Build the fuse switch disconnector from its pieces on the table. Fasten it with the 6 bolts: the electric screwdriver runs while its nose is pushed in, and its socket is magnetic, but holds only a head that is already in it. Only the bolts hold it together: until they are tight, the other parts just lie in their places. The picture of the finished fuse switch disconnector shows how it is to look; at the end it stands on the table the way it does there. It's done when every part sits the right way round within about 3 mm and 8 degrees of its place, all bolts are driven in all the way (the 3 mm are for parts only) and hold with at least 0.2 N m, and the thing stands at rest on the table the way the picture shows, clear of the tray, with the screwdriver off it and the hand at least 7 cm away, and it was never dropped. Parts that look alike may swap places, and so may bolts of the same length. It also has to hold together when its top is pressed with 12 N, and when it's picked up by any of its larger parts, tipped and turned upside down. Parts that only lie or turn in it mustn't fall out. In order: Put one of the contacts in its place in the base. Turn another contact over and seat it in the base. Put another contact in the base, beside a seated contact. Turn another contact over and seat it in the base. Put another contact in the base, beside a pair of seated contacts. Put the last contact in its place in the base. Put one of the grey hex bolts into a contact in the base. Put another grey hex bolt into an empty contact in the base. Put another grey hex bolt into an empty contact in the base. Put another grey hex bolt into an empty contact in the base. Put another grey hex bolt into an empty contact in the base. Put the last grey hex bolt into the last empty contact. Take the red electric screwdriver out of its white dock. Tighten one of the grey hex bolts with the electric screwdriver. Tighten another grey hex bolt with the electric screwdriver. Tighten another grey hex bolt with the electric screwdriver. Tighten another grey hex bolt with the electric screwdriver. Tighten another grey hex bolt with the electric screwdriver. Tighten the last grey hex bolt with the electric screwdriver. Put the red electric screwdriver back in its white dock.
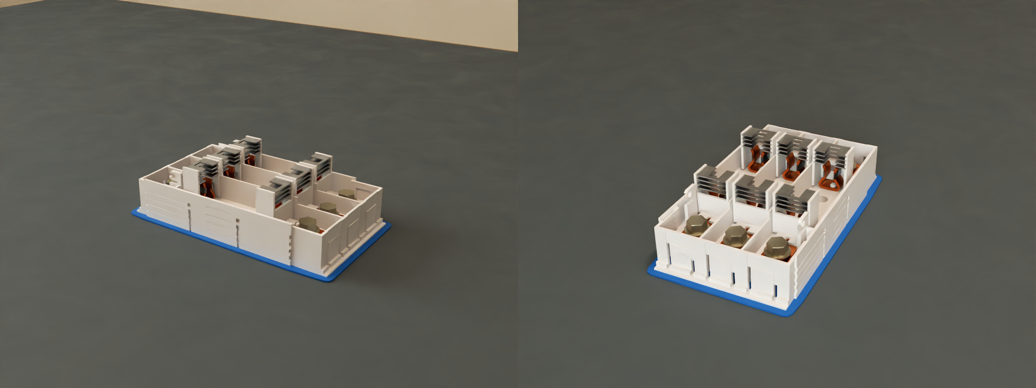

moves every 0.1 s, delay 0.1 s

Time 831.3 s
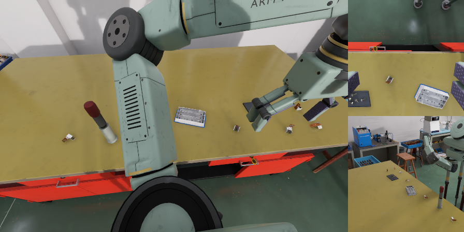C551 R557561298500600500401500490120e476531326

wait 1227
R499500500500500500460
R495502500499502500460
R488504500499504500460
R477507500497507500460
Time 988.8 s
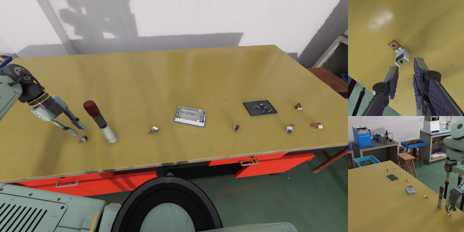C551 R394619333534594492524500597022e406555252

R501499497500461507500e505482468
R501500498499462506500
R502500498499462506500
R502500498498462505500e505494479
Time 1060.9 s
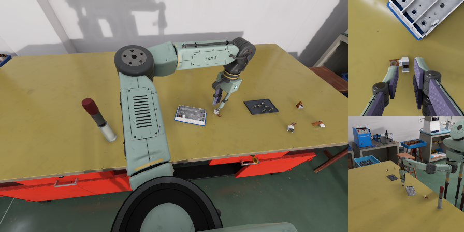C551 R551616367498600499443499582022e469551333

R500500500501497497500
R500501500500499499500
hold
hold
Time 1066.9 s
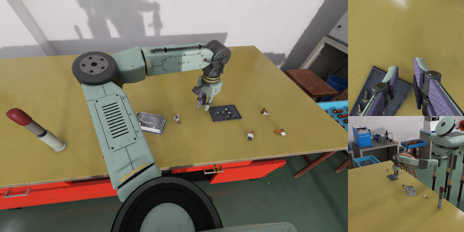C551 R527616362501600501441500581022e444551320

R450499489e463498469
R452500489
R458499490
R467500492e479500476
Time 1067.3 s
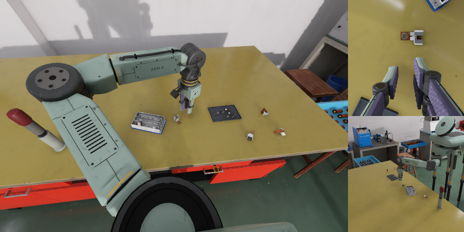C551 R508617358501600501441500580022e430552308

R477501495
R487501497
hold
hold
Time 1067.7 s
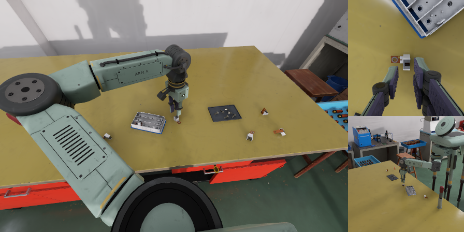C551 R499616356501600500441500580022e426551303

hold
hold
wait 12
R499501500
R499503500
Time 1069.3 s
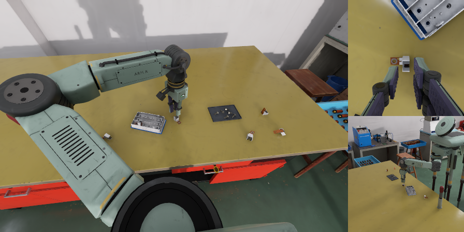C551 R499616356500600500441500580022e426551303

R499506500
R500510500
R501514500
R501516500
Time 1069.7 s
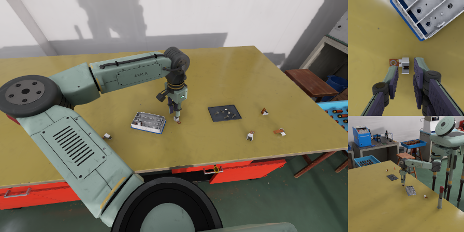C551 R499620356500600500441500580022e425553304

R501515500
R500512500
R500508500
R500504499
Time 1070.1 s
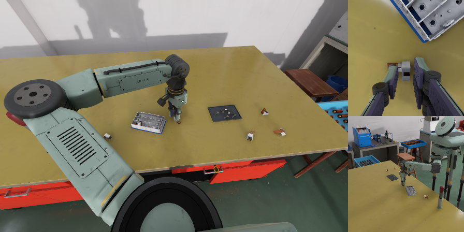C551 R499625356500600500441500581022e425556304

R499503500
Re501497499
hold
hold
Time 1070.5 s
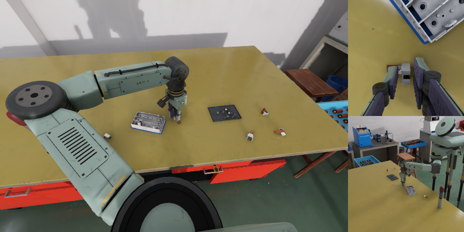C551 R499626356500600500441500581022e425556304

hold
R500500500500500500478
hold
hold
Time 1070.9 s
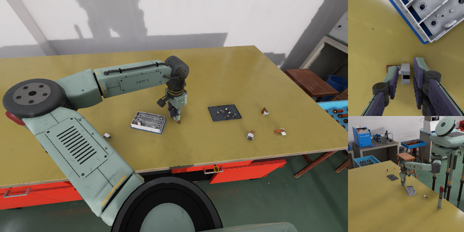C551 R499625356500600500441500580015e425555304

hold
hold
hold
hold
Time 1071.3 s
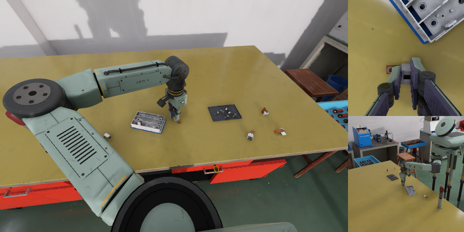C551 R499626356500600500441500581012e425555304

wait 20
R500498500
R501495500
R500489500
R500483500
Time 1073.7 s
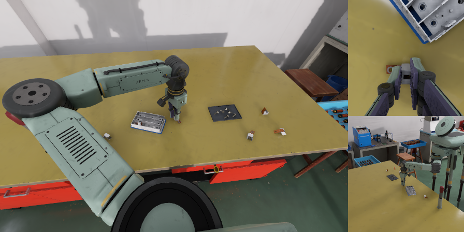C551 R499624356500600500441500581012e425554304

R499479500
R498476500500498500500
R492477499500494500500e498485491
R484480498500487501500
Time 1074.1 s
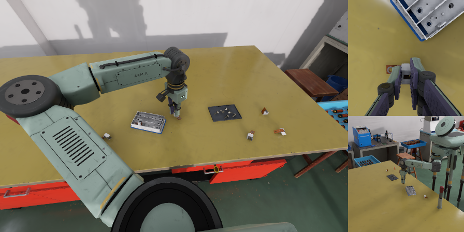C551 R498615356500600501439500579012e425550302

R474487497500480501500
R465493496500472501500
R461498496501469501500e486492471
R462503495501469501500e485503475
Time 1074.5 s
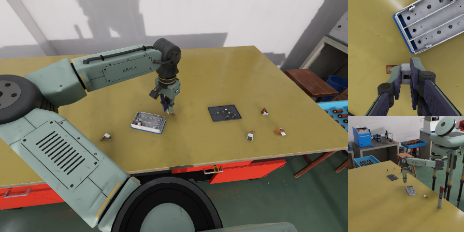C551 R487611355499600501418499557012e420546292

R468507496500474502500e486513482
R477510497500481501500
R486510498500488501500
R494508499
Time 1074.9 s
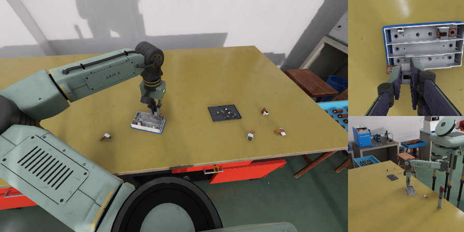C551 R476613353498600501404498528012e416550286

R498506500
R500503500500500500500
R500500500
hold
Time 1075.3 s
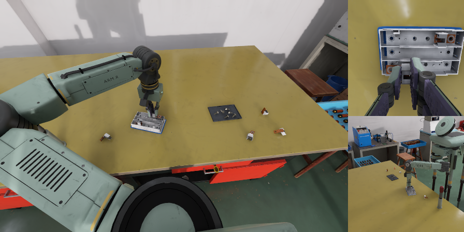C551 R474616353497600501403497524012e415551286

hold
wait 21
R500501501
R500501501500499500500
R501502501
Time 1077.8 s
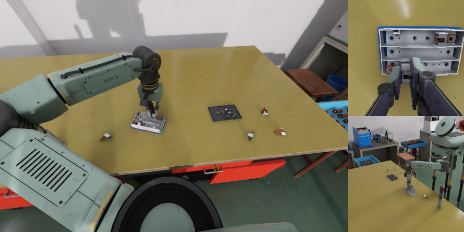C551 R474616353497600501403497523012e415551286

R501504501
R501505501
R500505500
R500504500
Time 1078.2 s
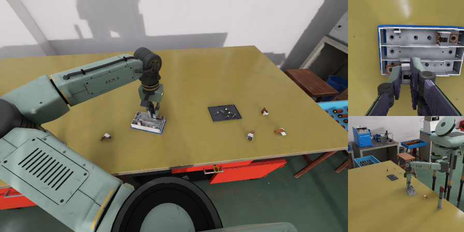C551 R474617354497600501403497523012e415552286

R500504500
hold
R500502500
R500503499
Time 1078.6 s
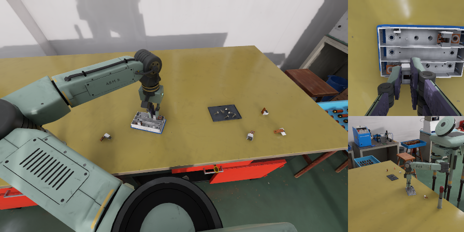C551 R474619354497600501403497523012e415552287

R500505499
R500505500
R500504500
R500504500
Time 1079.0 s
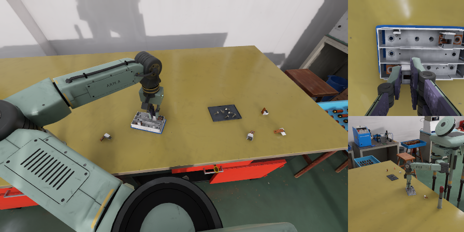C551 R474621354497600501403497523012e415553287

hold
R500502500
R500502500
R500503500
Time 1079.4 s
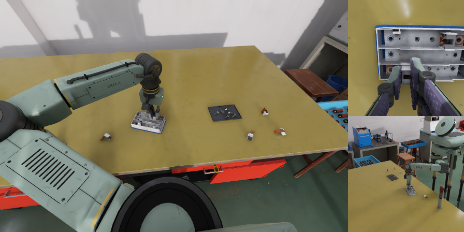C551 R474621354497600501403497523012e415554287

R500503500
R500499500
hold
hold
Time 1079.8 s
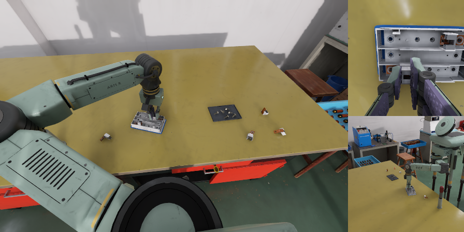C551 R474622353497600501403497523012e415554287

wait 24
R500501500
hold
R500502500
R501501499
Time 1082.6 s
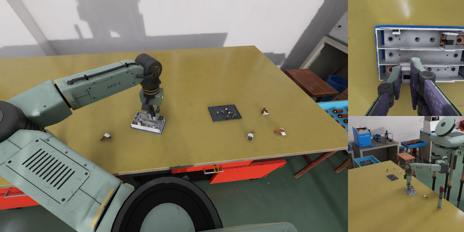C551 R474622354497600501403497523012e415554287

R500501500
hold
hold
R500502500
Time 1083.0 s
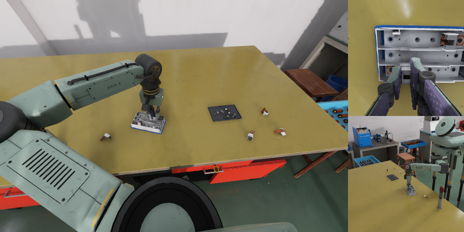C551 R474622354498600501403497523012e415554287

hold
R500500500
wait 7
R500500500500500500514
R500500500500500500507
hold
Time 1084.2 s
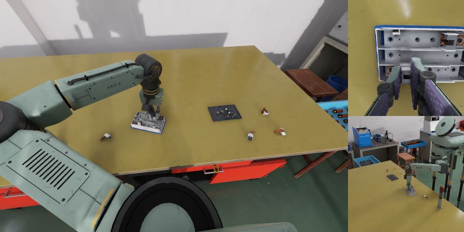C551 R474622353497600501403497523020e415554287

hold
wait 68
R500499500
R500496500
R500492500
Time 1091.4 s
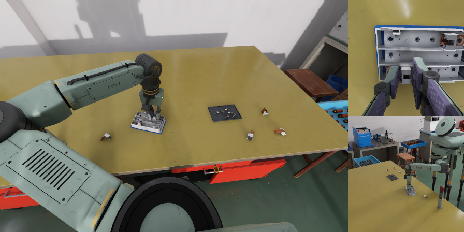C551 R474621353497600501403497523019e415554287

R501486499
R505482498
R512483496501501499500
R523487494501502499500
